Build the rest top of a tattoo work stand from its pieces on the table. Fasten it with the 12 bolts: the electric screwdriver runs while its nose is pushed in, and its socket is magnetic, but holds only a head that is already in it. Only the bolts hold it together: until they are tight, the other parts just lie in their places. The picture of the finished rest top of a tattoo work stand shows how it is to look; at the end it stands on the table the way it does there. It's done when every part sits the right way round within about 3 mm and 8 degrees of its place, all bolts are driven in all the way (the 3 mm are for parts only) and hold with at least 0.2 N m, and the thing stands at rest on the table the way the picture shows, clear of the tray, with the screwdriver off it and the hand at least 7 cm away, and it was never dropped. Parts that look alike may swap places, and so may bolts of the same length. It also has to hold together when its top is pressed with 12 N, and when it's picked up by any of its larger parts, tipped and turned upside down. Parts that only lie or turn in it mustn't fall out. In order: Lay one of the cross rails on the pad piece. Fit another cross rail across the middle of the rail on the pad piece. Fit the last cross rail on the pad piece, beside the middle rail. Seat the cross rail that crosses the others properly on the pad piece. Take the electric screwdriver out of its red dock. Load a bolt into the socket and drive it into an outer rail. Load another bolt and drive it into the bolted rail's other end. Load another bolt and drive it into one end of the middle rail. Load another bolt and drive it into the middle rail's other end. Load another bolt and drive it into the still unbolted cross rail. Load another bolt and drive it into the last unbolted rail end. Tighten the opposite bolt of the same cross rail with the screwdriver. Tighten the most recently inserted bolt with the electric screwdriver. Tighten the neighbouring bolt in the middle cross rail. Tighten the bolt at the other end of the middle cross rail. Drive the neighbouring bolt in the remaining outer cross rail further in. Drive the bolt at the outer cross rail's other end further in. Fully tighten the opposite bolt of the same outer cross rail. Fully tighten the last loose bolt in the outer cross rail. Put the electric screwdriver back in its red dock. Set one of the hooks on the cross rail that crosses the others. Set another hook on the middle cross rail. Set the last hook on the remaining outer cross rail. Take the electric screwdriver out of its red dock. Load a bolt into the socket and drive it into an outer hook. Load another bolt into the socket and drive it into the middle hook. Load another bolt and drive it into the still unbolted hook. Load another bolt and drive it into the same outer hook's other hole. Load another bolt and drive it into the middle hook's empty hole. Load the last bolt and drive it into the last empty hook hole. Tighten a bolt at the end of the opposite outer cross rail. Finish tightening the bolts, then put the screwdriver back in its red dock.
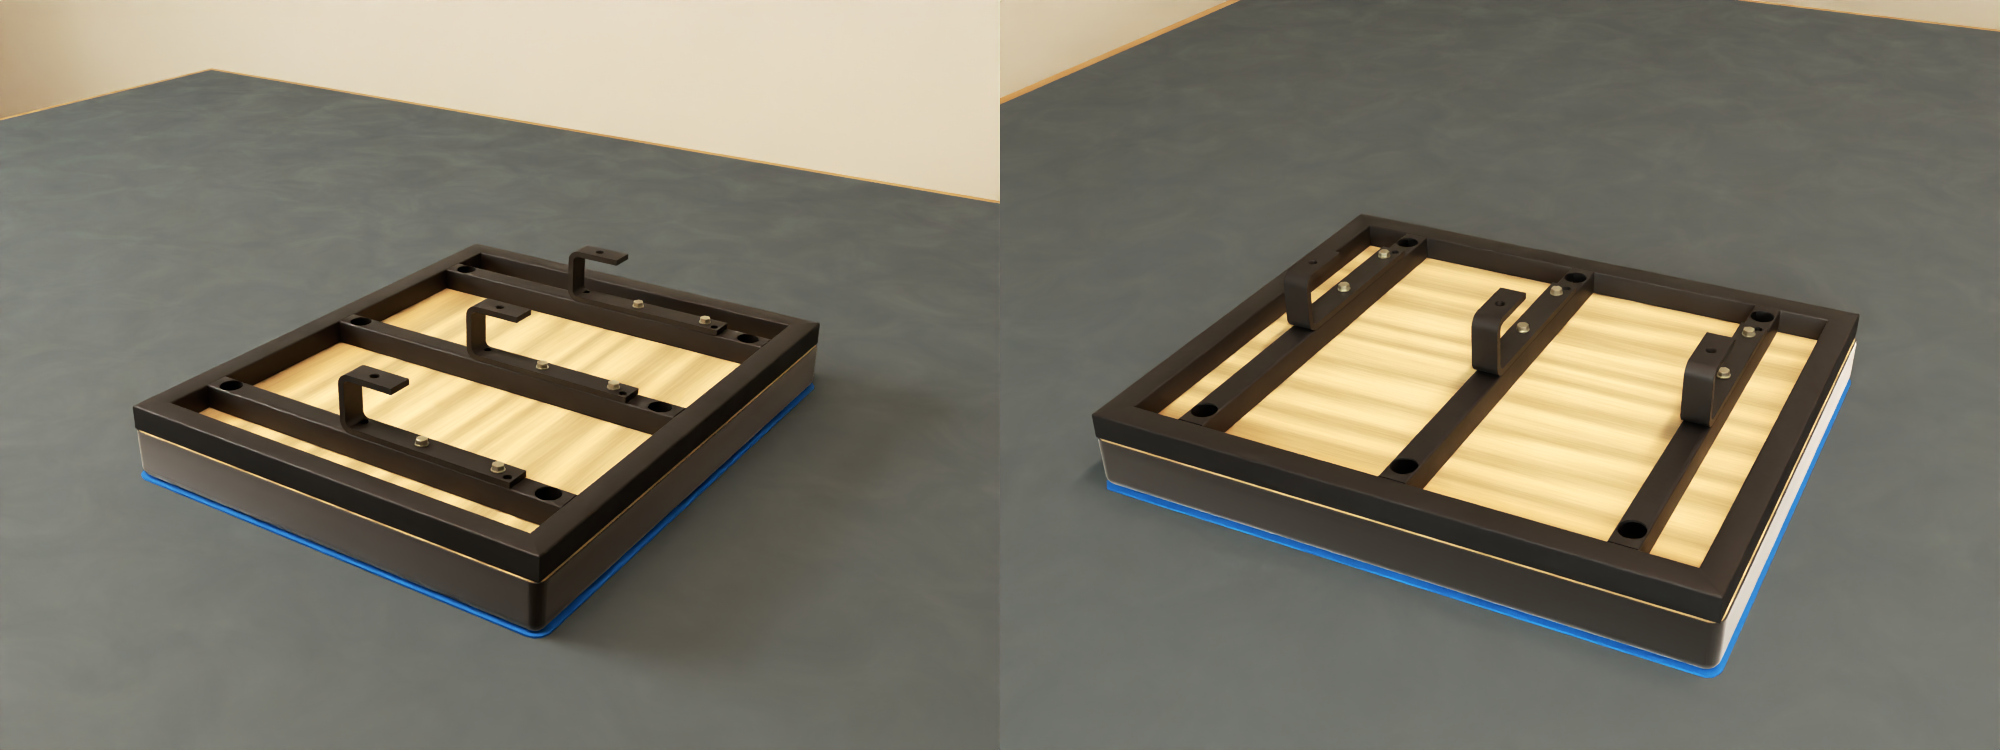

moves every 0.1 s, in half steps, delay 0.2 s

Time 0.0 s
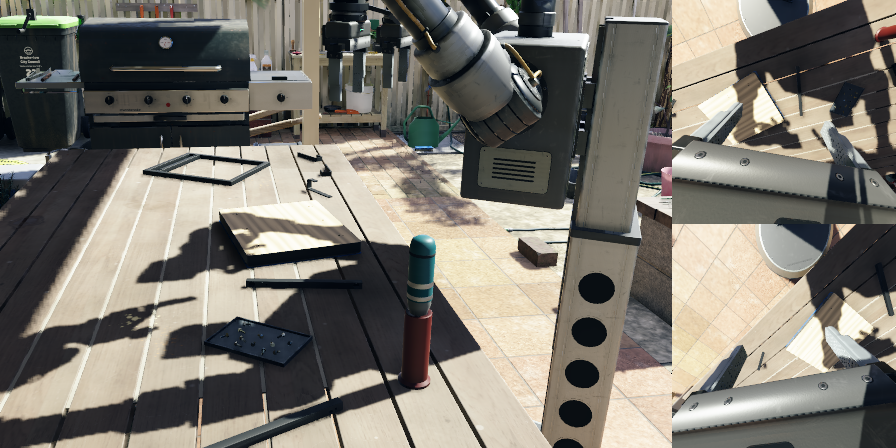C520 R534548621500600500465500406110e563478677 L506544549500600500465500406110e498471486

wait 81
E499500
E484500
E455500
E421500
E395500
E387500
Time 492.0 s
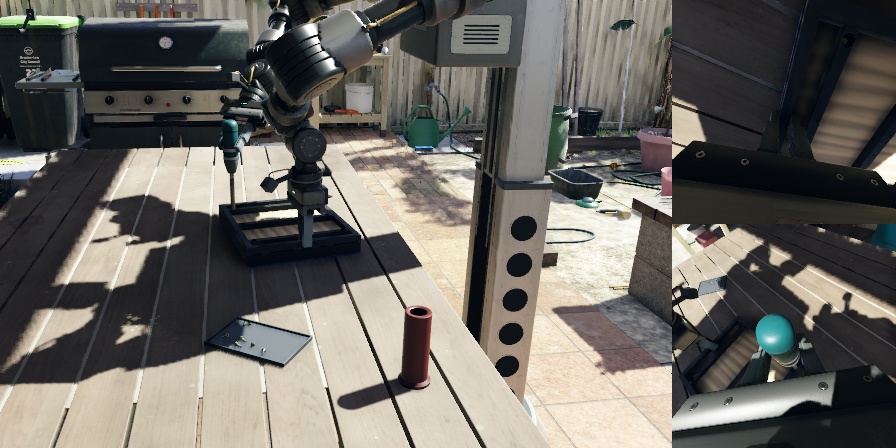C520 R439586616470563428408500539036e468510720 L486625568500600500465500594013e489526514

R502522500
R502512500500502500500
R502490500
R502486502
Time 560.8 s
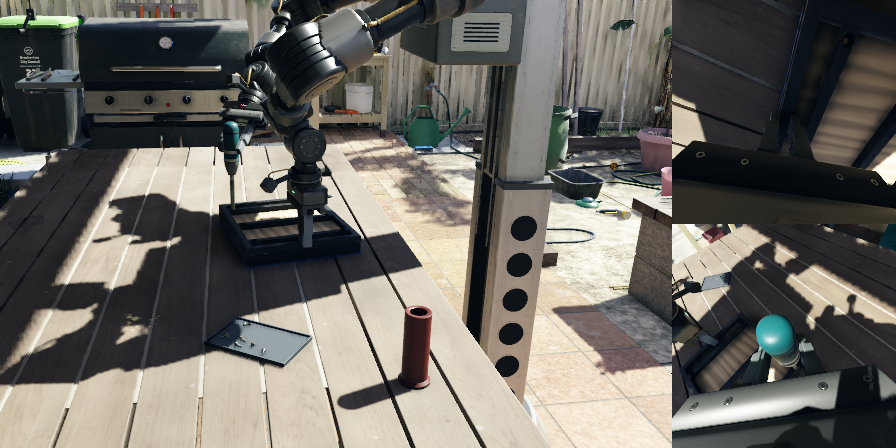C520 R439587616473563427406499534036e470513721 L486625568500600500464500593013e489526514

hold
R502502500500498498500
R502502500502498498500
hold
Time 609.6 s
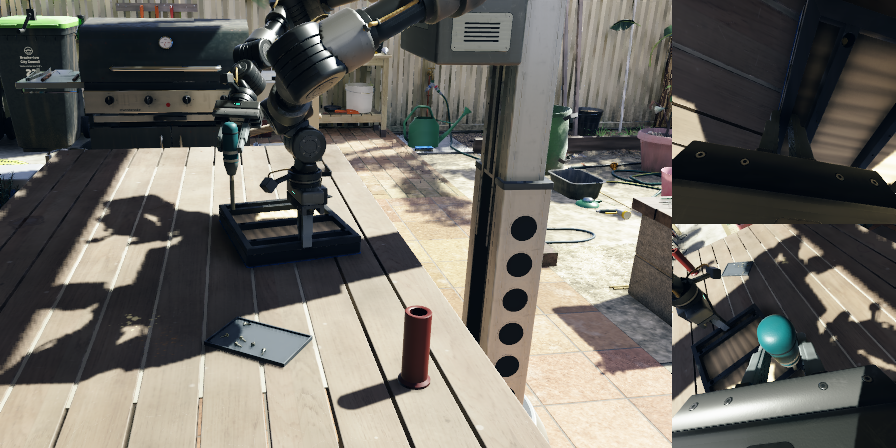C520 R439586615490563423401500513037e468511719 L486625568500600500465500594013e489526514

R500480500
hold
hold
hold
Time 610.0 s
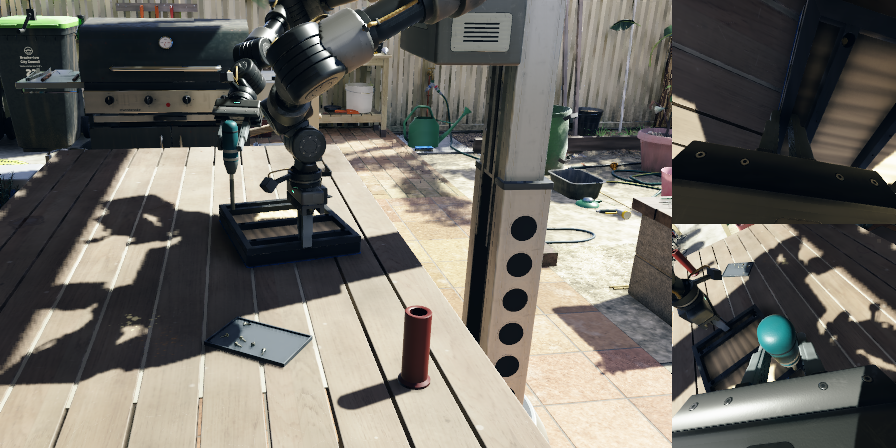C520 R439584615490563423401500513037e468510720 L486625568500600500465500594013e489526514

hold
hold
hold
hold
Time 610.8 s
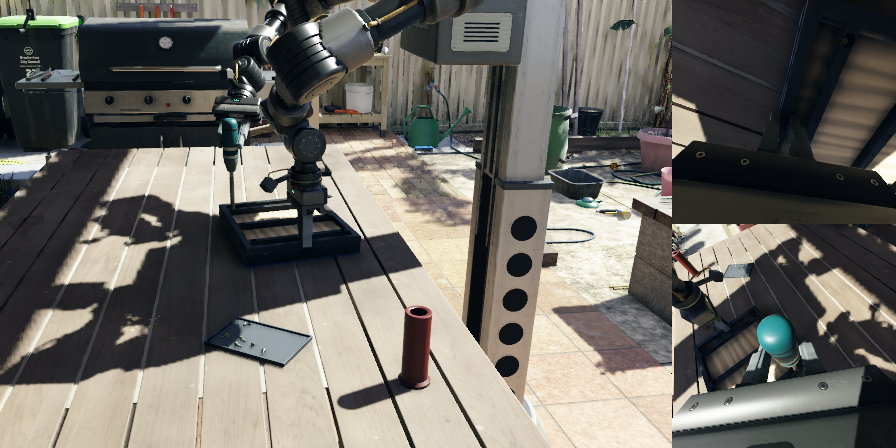C520 R439584615490563423401499513037e468510720 L486625568500600500465500594013e489526514

hold
hold
hold
hold
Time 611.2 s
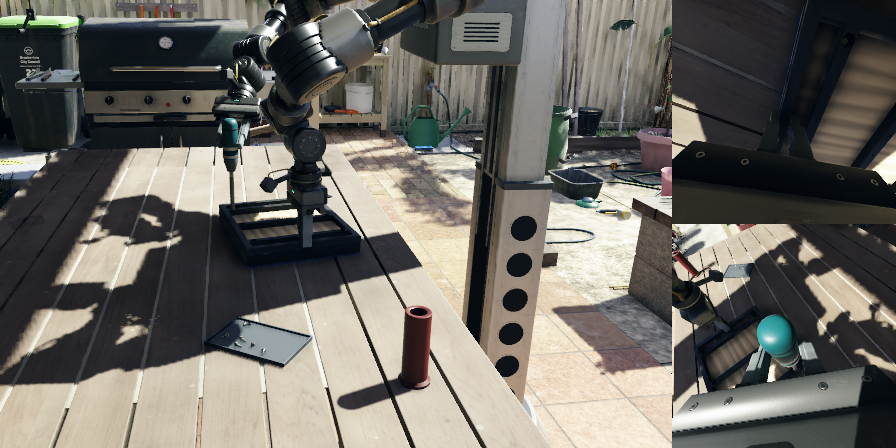C520 R439584615490563423401499513037e468510720 L486625568500600500465500594013e489526514

hold
hold
hold
hold
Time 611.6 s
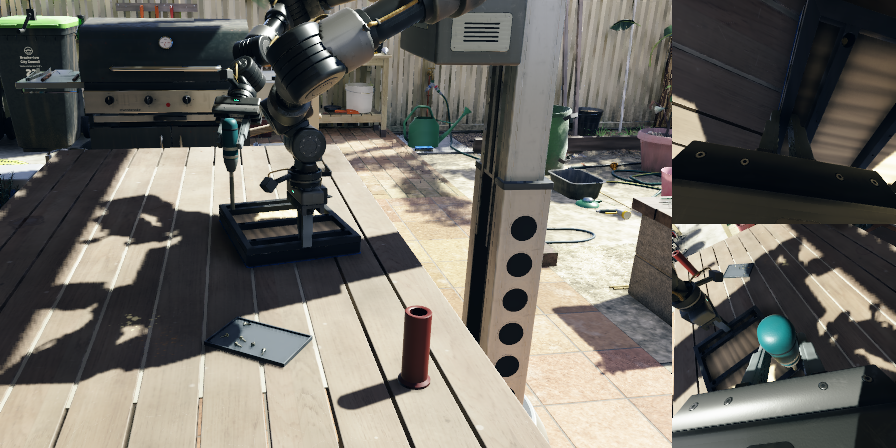C520 R439584615490563423401499513037e468510720 L486625568500600500465500594013e489526514

hold
hold
hold
hold
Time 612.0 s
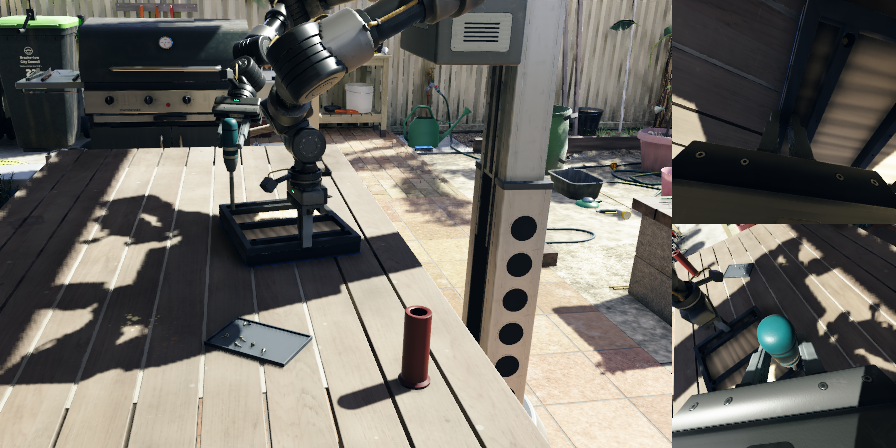C520 R439584615490563423401499513037e468510720 L486625568500600500465500594013e489526514

hold
hold
hold
hold
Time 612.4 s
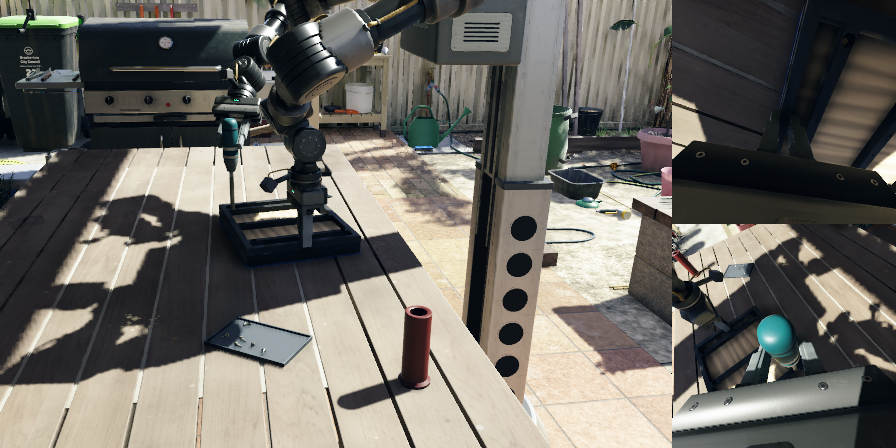C520 R439584615490563423401499513037e468510720 L486625568500600500465500594013e489526514

hold
hold
hold
hold
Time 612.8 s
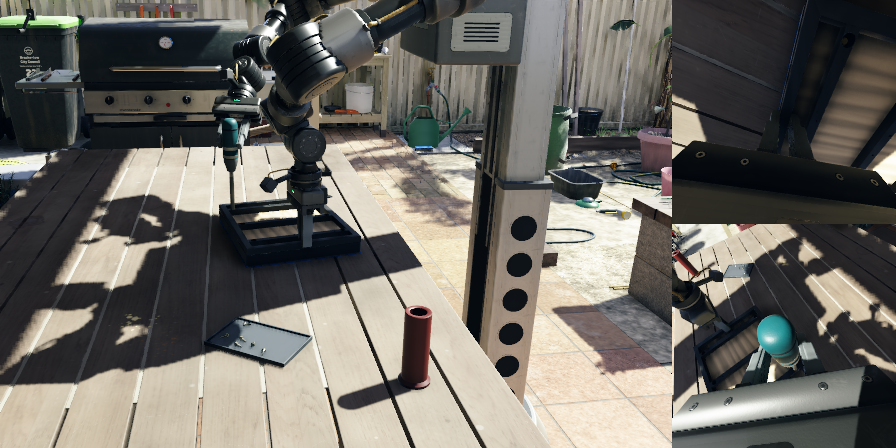C520 R439584615490563423401499513037e468510720 L486625568500600500465500594013e489526514

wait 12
L500498500
hold
hold
hold
hold
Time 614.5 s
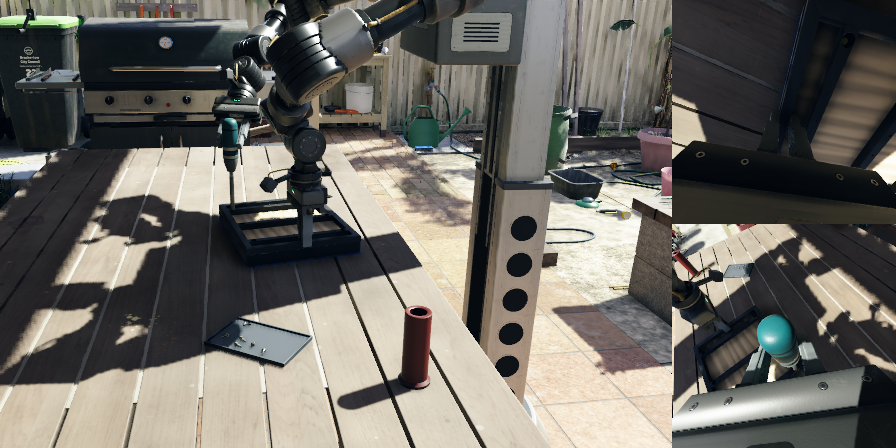C520 R439584615490563423401500513037e468510720 L486625568500600500465500594013e489526514

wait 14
L500496500
hold
hold
L500494500
hold
hold
hold
hold
hold
hold
L500496500
hold
L500498500
hold
hold
hold
hold
hold
hold
hold
hold
R500500500500496500500
R502506500500490500500
R502508500500488500500
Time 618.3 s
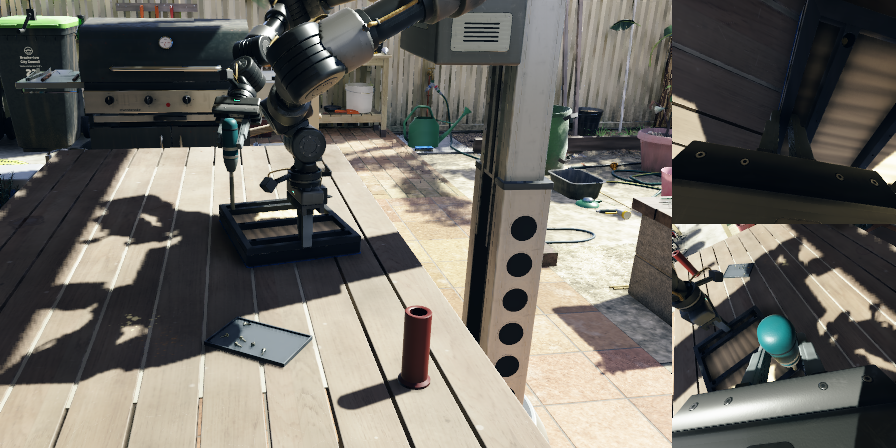C520 R439584615490563423401500512037e468510720 L486625568500600500465500594013e489526514

hold
hold
hold
hold
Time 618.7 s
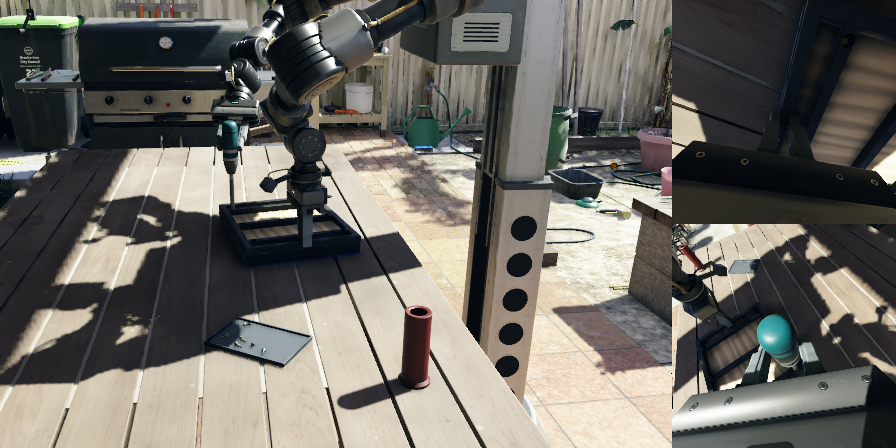C520 R440586615495563423400500507037e468510718 L486625568500600500465500594013e489526514

R500498502
R500502502
R500516502
R502518500
R502502500
R500488500500502500500
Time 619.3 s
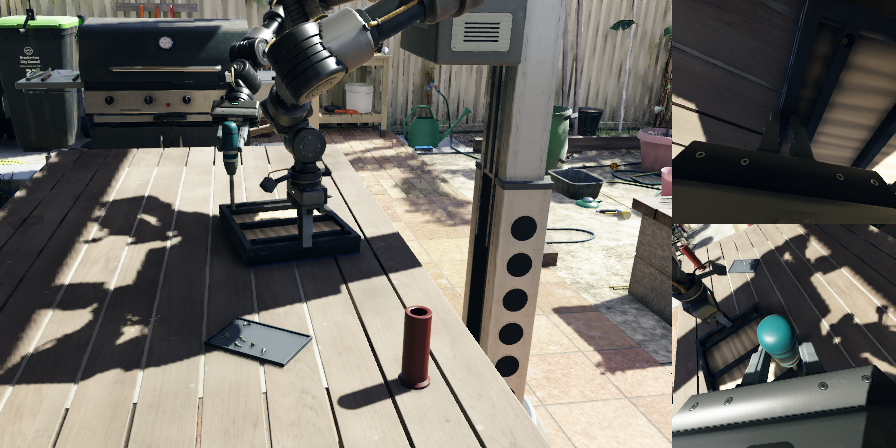C520 R440587615495563423400500507037e468511718 L486625568500600500465500594013e489526514

R500490500
hold
R500492500498502500500
hold
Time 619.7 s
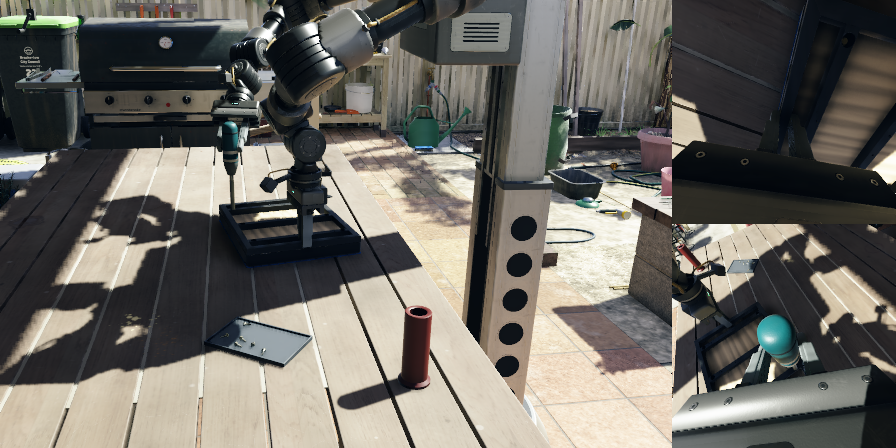C520 R439586615494563423400500508037e468511719 L486625568500600500465500594013e489526514

hold
hold
R502494500
R502504502
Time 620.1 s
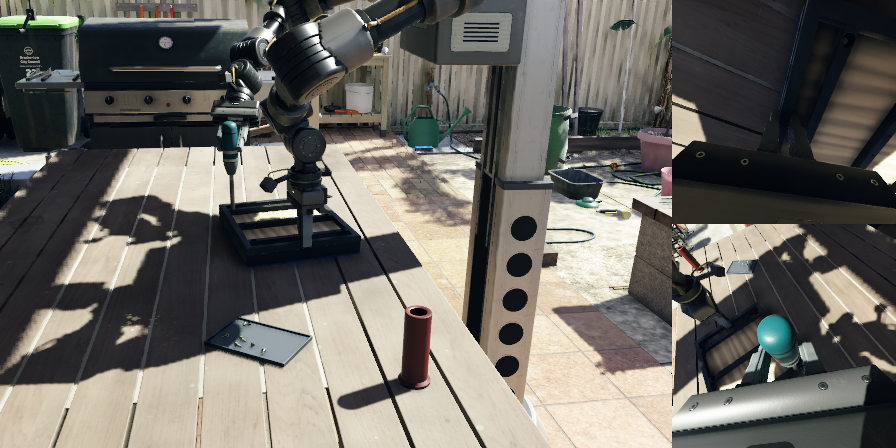C520 R439586615494563423400500508037e468510719 L486625568500600500465500594013e489526514

R502518502
R502518502500502500500
R502498500
R500488500
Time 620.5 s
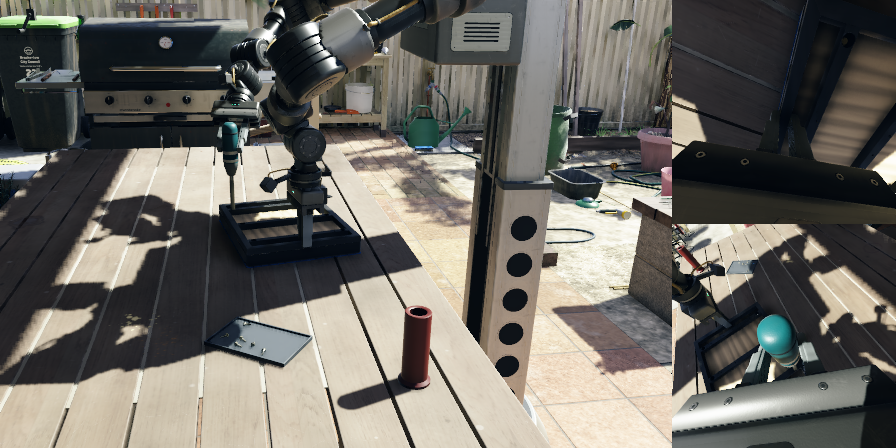C520 R439587615494563422400500508037e468511719 L486625568500600500465500594013e489526514

R500502500500500500500 L500500500
hold
hold
hold
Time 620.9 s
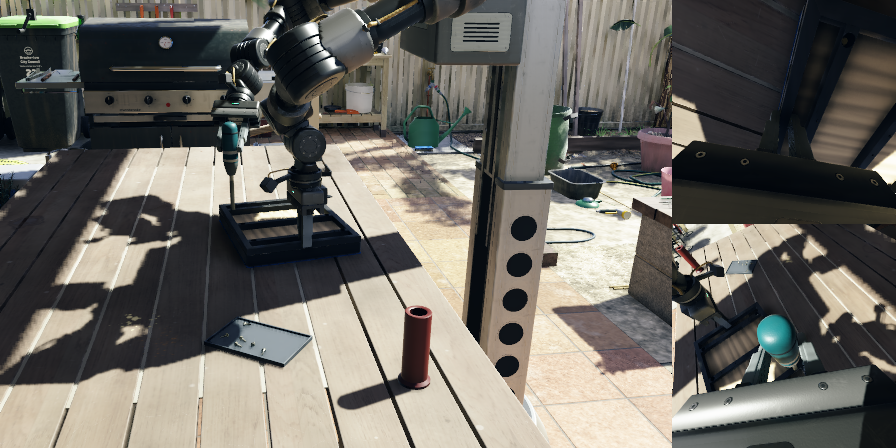C520 R439586615494563423400500508037e468511719 L486625568500600500465500594013e489526514

hold
hold
R500498500500498500500
R500492500500496500500
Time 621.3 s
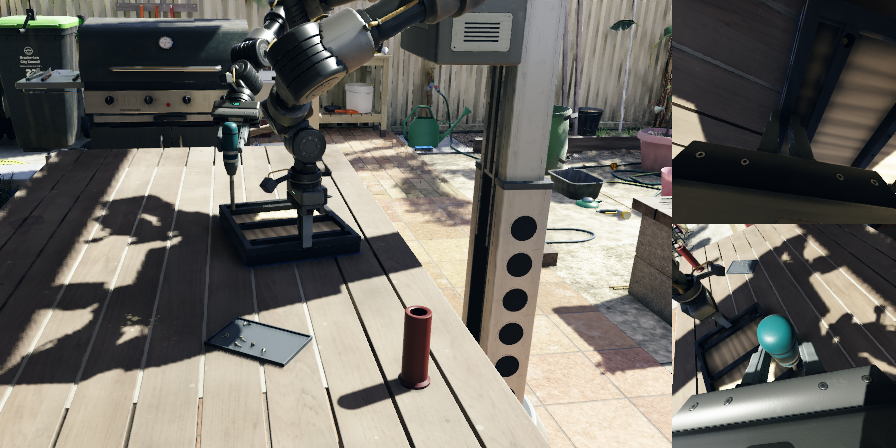C520 R440586615493563423400500508037e468511719 L486625568500600500465500594013e489526514

R500492500500496500500
hold
hold
hold
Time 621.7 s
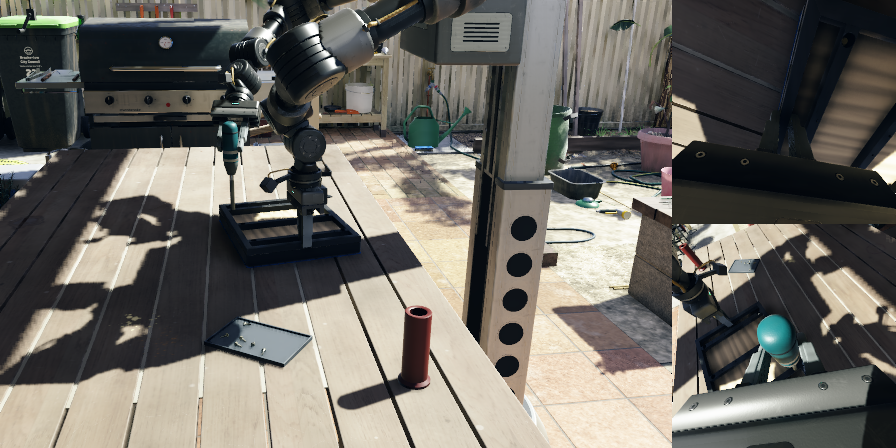C520 R440586615495563423400500506037e468510718 L486625568500600500465500594013e489526514

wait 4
L500500500
L500498500
hold
hold
hold
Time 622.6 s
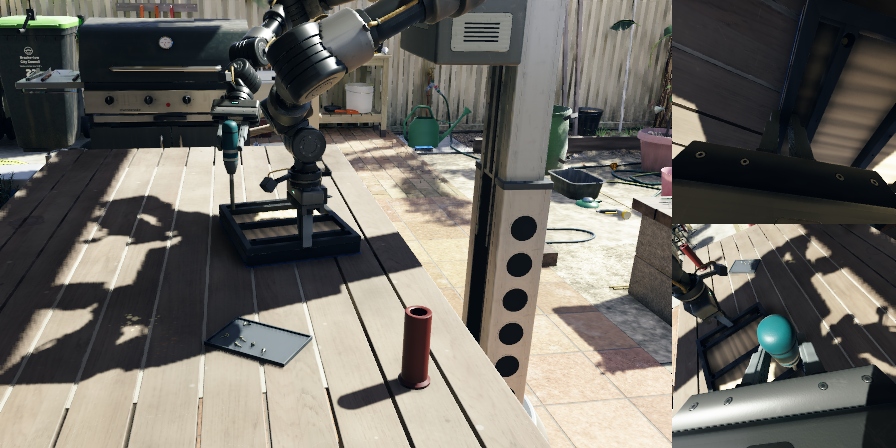C520 R439586615495563423400500506037e468510718 L486625568500600500465500594013e489526514

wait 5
R502506500
R500516500
R500510500500502500500
R500492500
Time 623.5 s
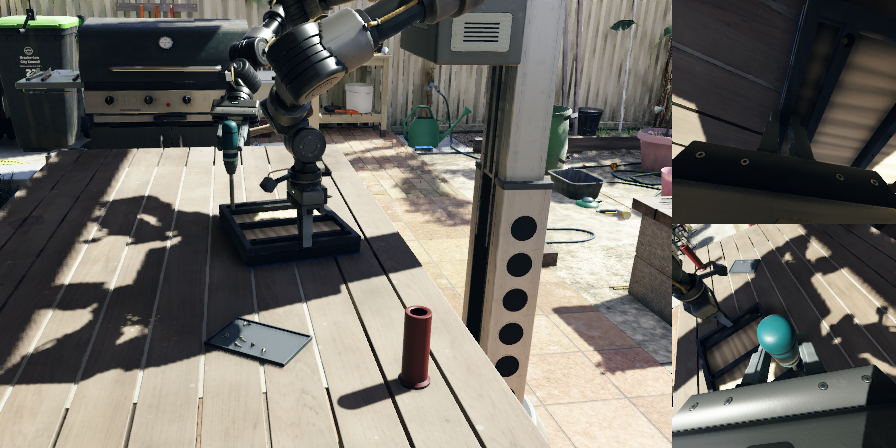C520 R440586615495563423400500506037e468511718 L486625568500600500465500594013e489526514

R500500500500500500500 L500500500
hold
hold
hold
